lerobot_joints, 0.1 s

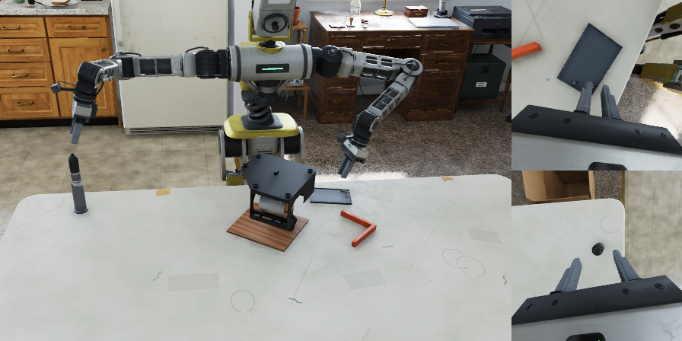R joints 109 102 -94 91 -113 98 -113, 289 -662 278, 4 -33 -94, -99 -14 1, 58. L joints 59 82 -91 131 -104 52 -34, 283 238 78, 5 -34 -94, -99 -14 0, 17. Torso joints 422. Base. Camera 1886 -377 1037, -85 16 -49, 17 99 3
{"right_j1.pos": 109.5, "right_j2.pos": 101.8, "right_j3.pos": -93.9, "right_j4.pos": 90.8, "right_j5.pos": -112.7, "right_j6.pos": 98.1, "right_j7.pos": -113.4, "right_grip.pos": 53, "left_j1.pos": 58.7, "left_j2.pos": 81.9, "left_j3.pos": -91.2, "left_j4.pos": 131.3, "left_j5.pos": -104.2, "left_j6.pos": 52.3, "left_j7.pos": -33.7, "left_grip.pos": 16, "t1.pos": 422.0, "forward.pos": 0.0, "left.pos": 0.0, "turn_left.pos": 0.0}

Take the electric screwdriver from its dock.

{"right_j1.pos": 108.6, "right_j2.pos": 102.3, "right_j3.pos": -94.9, "right_j4.pos": 91.0, "right_j5.pos": -112.9, "right_j6.pos": 96.1, "right_j7.pos": -112.5, "right_grip.pos": 53, "left_j1.pos": 58.6, "left_j2.pos": 81.8, "left_j3.pos": -91.2, "left_j4.pos": 131.2, "left_j5.pos": -104.2, "left_j6.pos": 52.3, "left_j7.pos": -33.7, "left_grip.pos": 16, "t1.pos": 422.1, "forward.pos": 0.0, "left.pos": 0.0, "turn_left.pos": 0.0}
